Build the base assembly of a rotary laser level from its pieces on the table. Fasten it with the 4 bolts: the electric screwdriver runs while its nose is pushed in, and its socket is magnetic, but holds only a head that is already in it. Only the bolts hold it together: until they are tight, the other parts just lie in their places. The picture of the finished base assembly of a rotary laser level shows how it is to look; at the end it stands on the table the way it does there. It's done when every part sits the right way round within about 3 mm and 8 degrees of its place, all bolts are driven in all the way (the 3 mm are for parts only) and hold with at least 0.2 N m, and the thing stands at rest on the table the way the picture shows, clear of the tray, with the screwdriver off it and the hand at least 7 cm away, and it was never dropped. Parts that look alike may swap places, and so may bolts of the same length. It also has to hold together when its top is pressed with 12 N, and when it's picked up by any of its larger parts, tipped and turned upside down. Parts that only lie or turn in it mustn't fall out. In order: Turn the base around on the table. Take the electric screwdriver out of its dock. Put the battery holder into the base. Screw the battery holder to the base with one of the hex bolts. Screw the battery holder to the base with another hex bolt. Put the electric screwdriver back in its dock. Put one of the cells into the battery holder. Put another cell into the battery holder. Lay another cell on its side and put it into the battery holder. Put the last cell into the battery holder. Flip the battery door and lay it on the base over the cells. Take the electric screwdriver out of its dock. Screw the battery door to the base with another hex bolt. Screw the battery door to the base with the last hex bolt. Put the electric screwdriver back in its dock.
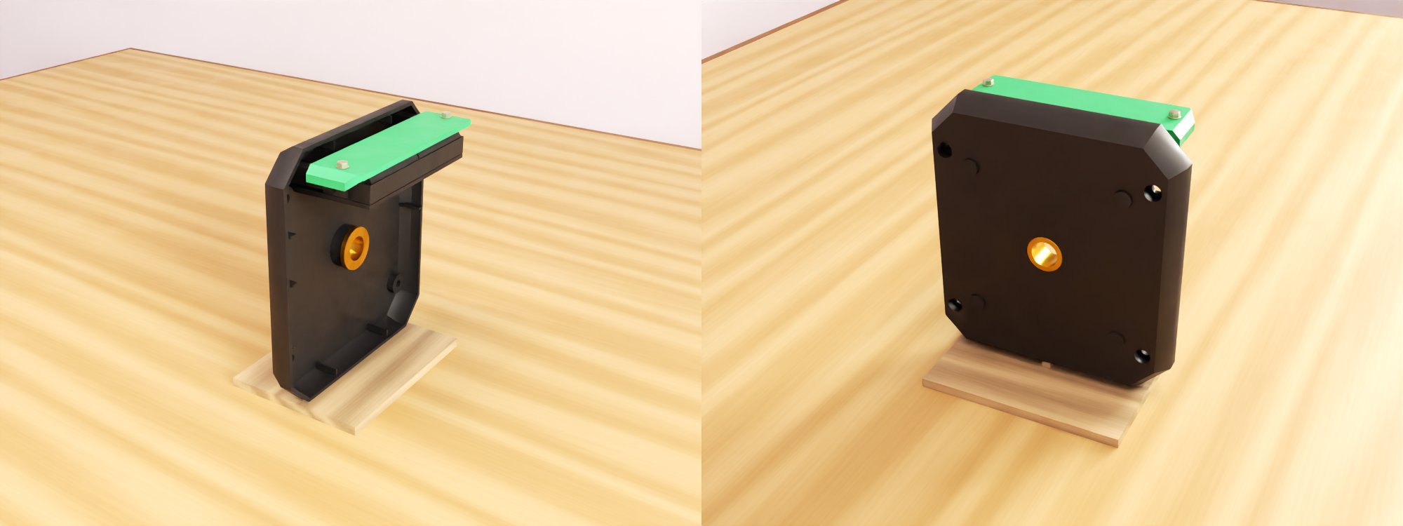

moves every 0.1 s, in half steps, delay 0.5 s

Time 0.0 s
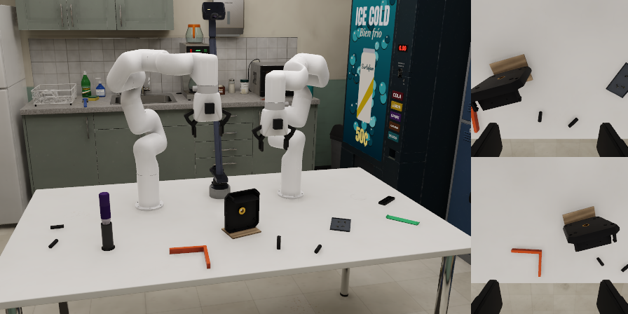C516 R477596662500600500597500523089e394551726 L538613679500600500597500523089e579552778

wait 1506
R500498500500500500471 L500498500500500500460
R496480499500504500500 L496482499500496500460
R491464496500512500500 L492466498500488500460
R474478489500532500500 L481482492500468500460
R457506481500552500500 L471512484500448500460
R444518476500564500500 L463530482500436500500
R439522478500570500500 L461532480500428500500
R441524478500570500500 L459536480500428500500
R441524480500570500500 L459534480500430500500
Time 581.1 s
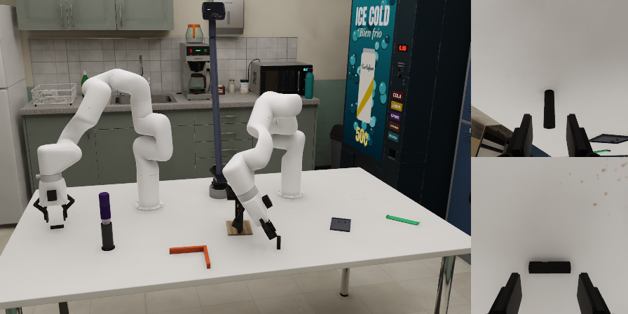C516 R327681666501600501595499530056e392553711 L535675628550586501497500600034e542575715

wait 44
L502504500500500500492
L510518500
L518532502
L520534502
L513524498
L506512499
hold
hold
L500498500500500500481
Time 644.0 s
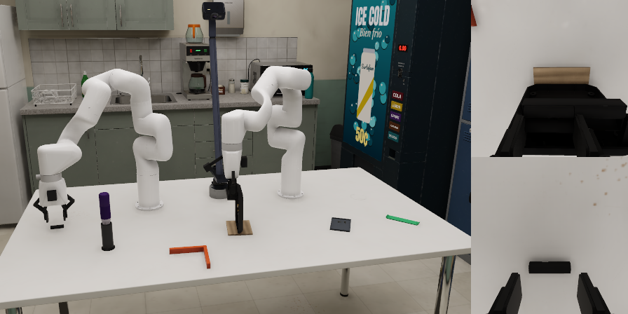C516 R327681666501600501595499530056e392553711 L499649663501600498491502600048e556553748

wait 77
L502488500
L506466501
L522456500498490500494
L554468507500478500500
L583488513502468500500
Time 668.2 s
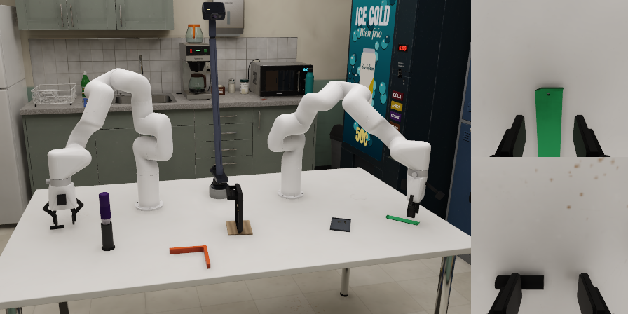C516 R334686668500600500595500530056e393553712 L683680687500600500445500417048e595570722

R470482486
R480488490
R493494496
R498500500
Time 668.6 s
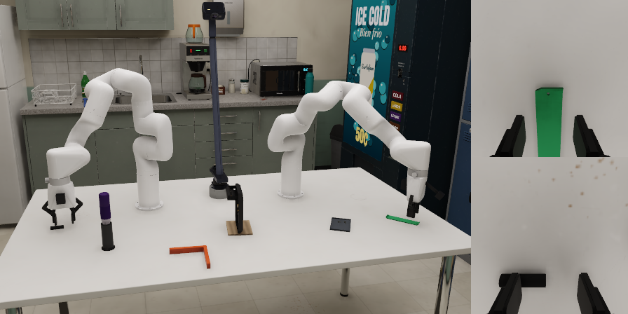C516 R333684668500600500595500530056e394552712 L683680687500600500445500417048e595570722

hold
hold
hold
hold
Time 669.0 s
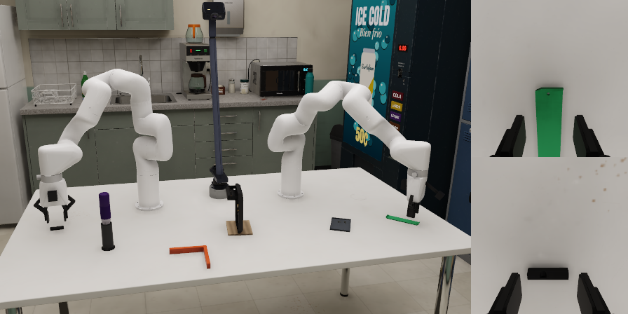C516 R327681665501600501595499530056e392553711 L683680687500600500445500417048e595570722

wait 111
R502500500
R513504495
R529508489
R535514491
R531518498
R526518503
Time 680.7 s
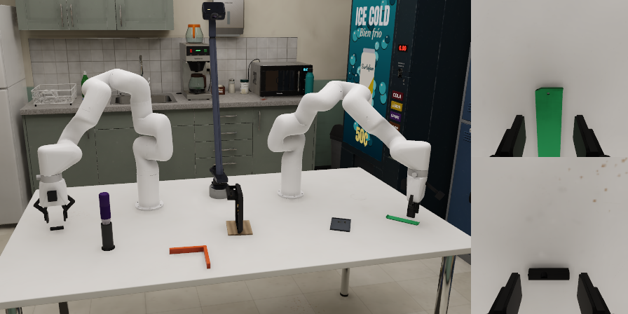C516 R327681665501600501595499530056e392553711 L683680687500600500445500417048e595570722

R518512504
R510508502
R504506501
R500504500
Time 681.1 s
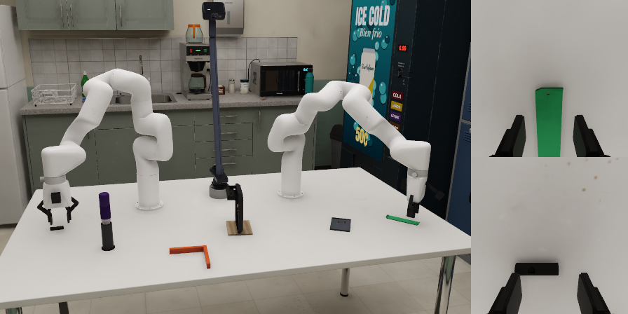C516 R332682663500600501595499530056e393553711 L682680687500600500444500417048e595570722

R500504502
R500506502
hold
R502506502
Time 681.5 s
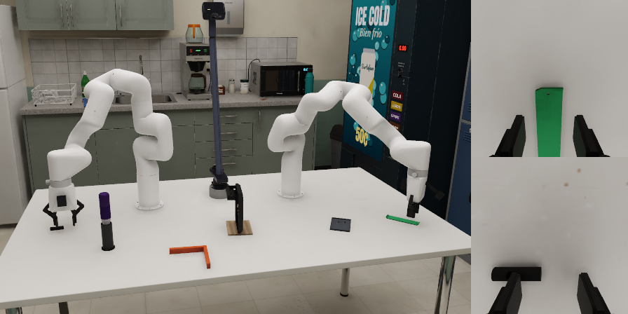C516 R336686664500600501595499530056e394553711 L683680687500600500445500417048e595570722

hold
R501506504
R500506508
R500506512
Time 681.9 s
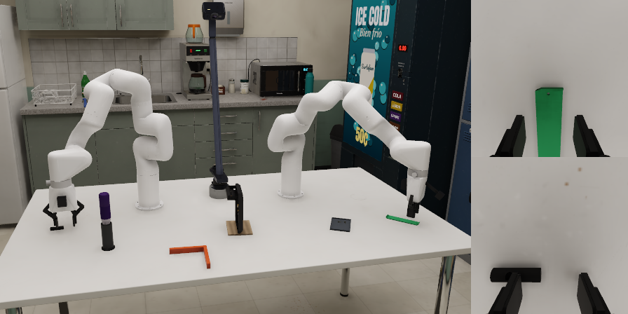C516 R336686664500600500595500530056e393553710 L683680687500600500445500417048e595570722

R500506512
R500506510
R500506510
R500506510
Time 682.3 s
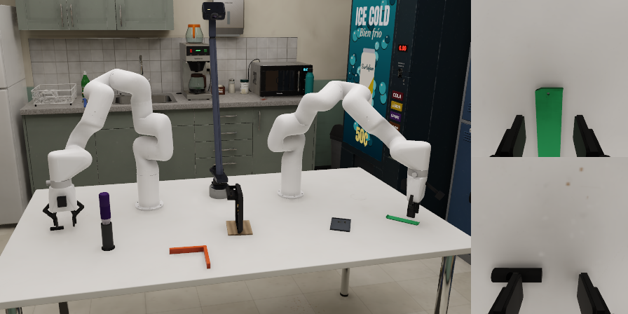C516 R336686664500600500595500530056e393553710 L683680687500600500445500417048e595570722

R500506510
R502506511
R502506511
R500506512
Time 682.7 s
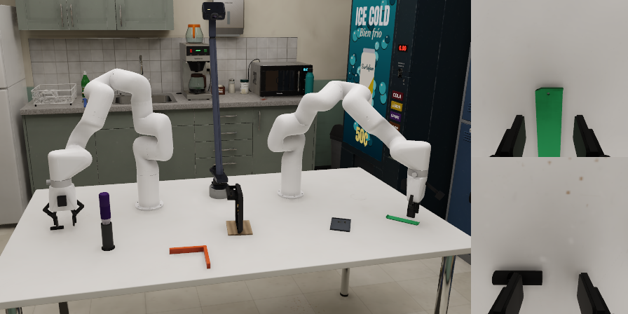C516 R335686666500600500595500530056e393553711 L683680687500600500445500417048e595570722

R500506512
hold
hold
hold
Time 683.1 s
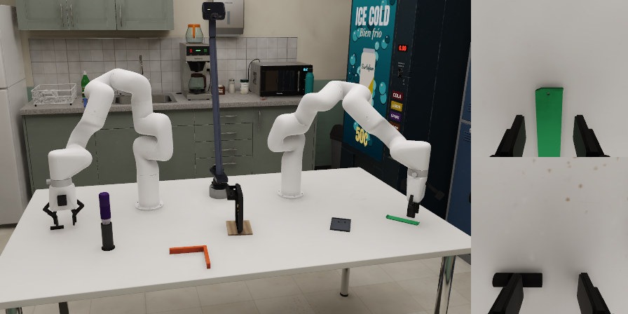C516 R335686667500600500595500530056e393553711 L683680687500600500445500417048e595570722

hold
hold
hold
hold
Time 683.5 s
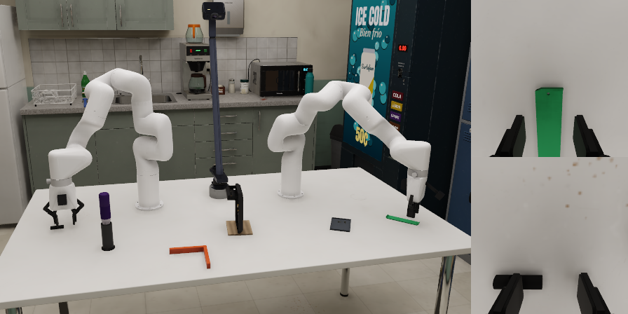C516 R334686668500600500595500530056e393552712 L683680687500600500445500417048e595570722

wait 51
R503504505
R503500505
R502498502
R500496502
R500494500
hold
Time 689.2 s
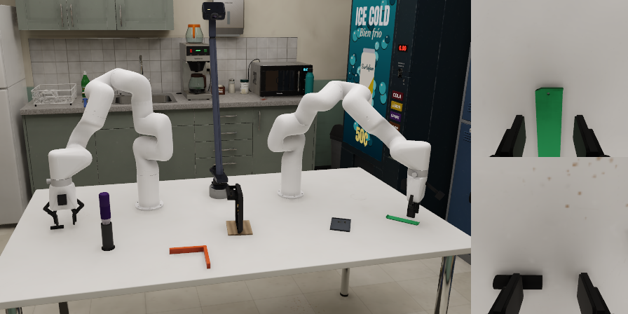C516 R334686668500600500595500530056e393552712 L683680687500600500445500417048e595570722

R500498500
hold
R498498500
R500498500
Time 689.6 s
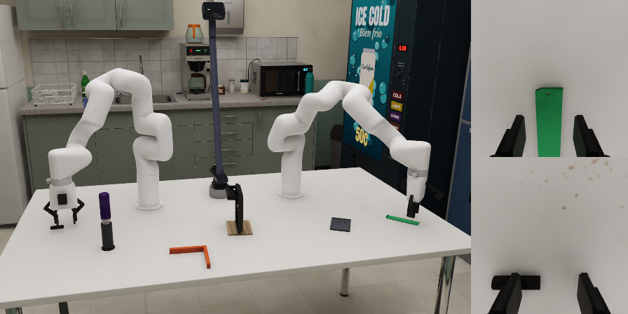C516 R335685669500600501595500530056e394552713 L683680687500600500445500417048e595570722

R500496500
hold
hold
R500498500
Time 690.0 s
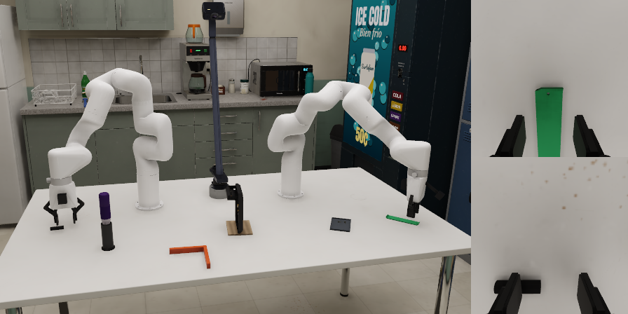C516 R335685669501600501595499530056e394552713 L683680687500600500445500417048e595570722

hold
hold
hold
hold
hold
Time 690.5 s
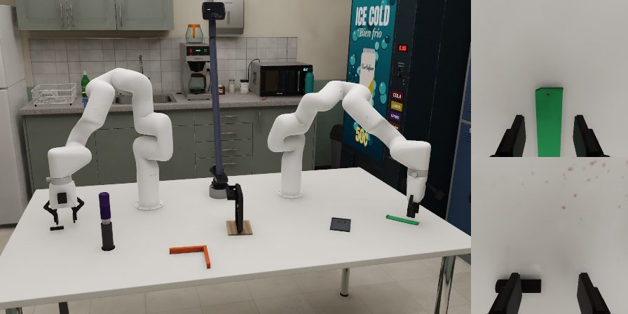C516 R335684669501600501595499530056e394552714 L683680687500600500445500417048e595570722

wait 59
R503500495500498500500
R506500491
R507500487
R505500485
R506502483
R505502487
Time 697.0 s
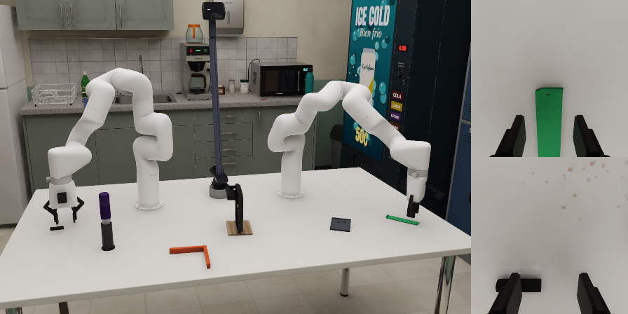C516 R335684669501600501595499530056e394552714 L683680687500600500445500417048e595570722

R502504490
R499504496
R500506498
R500504500
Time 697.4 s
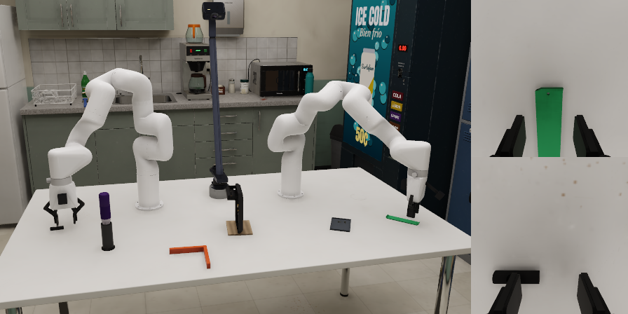C516 R336684666501600501595499531056e394552713 L683680687500600500445500417048e595570722

R502504500
R502504500
R502504500
R500504500
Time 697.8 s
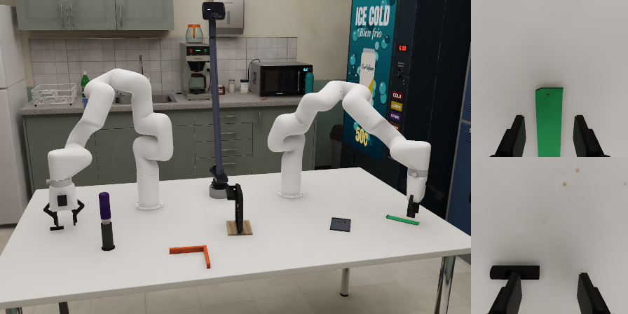C516 R336685664501600501595499531056e394553711 L683680687500600500445500417048e595570722

hold
hold
R501504504
R500504508
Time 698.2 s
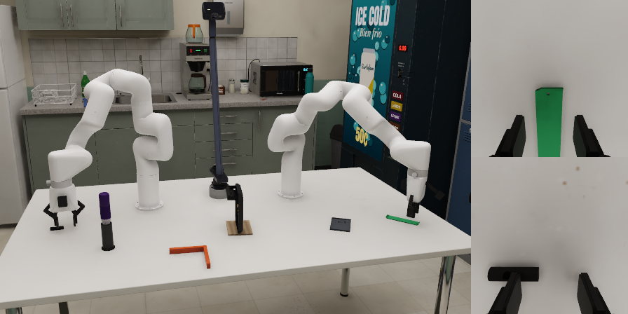C516 R337686664500600501595499531056e394553711 L683680687500600500445500417048e595570722

R498504510
R498504512
R498504512
R498504510
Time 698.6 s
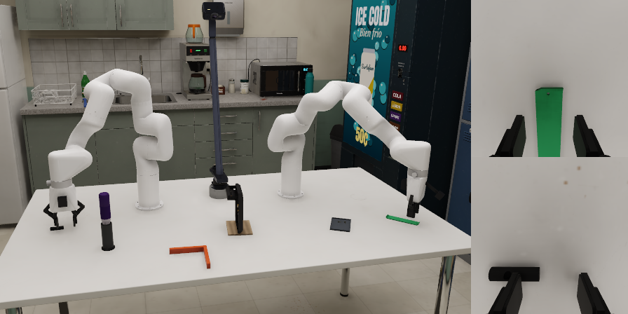C516 R336686664500600500595500531056e394553710 L683680687500600500444500417048e595570722

R500504510
R500506510
R500506512
R500504512
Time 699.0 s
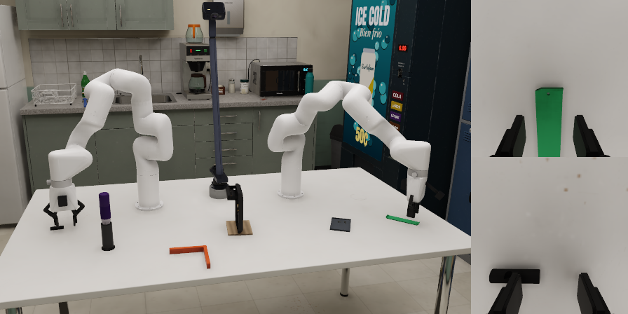C516 R336686666500600500595500531056e394553711 L683680687500600500445500417048e595570722

R499504514
R498506512
R498506512
R498504510
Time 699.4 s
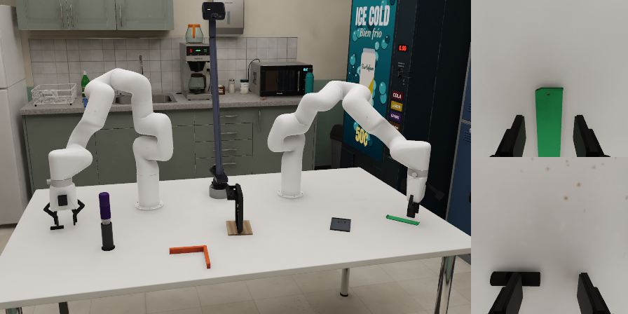C516 R335686667500600500595500531056e394552712 L683680687500600500445500417048e595570722

R500504508
hold
hold
hold
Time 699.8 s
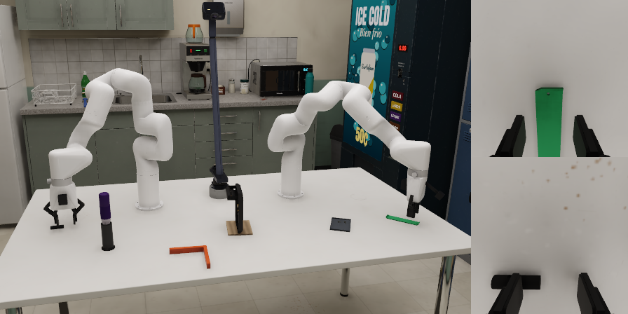C516 R334686669500600500595500531056e394552713 L683680687500600500445500417048e595570722

hold
hold
hold
hold
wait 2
